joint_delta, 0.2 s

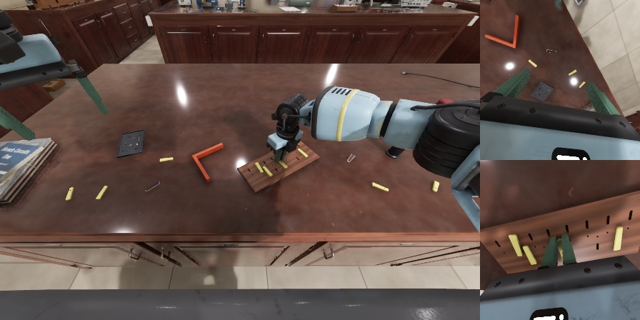R joints 121 22 -109 71 -83 72 17, 612 -149 25, 0 1 -100, 51 -86 -1, 10. L joints 146 59 -90 103 -72 108 -93, 470 330 307, 0 0 -100, -65 76 0, 110. Torso joints 359. Base. Head 0 50. Camera 208 0 495, 64 0 -77, 0 -100 0

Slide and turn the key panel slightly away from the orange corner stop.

R508514498530497500551490 L500500500501500500500500
